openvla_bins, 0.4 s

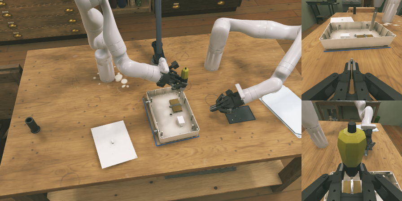R 152 -95 1236, 83 17 53, 23 76 -60, 32. L 337 40 1325, -89 37 27, -15 -78 60, 2. Camera 1131, 0 -61 -79

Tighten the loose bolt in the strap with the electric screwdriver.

89 141 130 128 128 128 72 128 128 128 128 130 128 0
